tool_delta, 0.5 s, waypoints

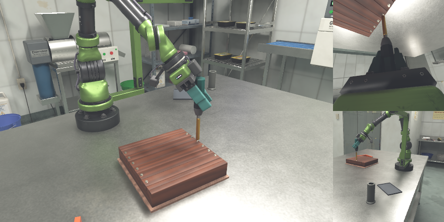R 104 252 613, 61 78 -13, 20 0 98, 33. Camera 432, -1 41 91, 100 2 0

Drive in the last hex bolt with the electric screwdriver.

R502500502500500500468
